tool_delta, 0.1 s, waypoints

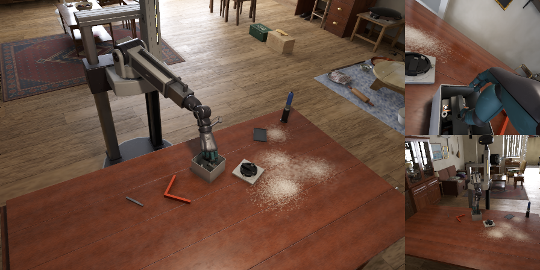R 83 1048 1026, 6 100 -5, 25 -6 -97, 51, tips 15 14 122, 24 82 122, 6 80 123, -9 32 78, -19 32 70. Base. Camera 1919, 2 66 75, 100 -3 0

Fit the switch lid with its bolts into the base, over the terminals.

R501500502500496537487t500507500i500491500m500494500r500500500l500500501 B500500500
